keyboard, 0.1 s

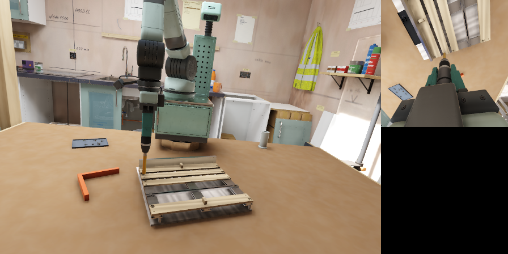R -113 210 651, 0 100 0, 19 0 -98, 31. Camera 1160, 3 27 96, 99 -11 0

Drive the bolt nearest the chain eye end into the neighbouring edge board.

> a1 f1 s1 x31
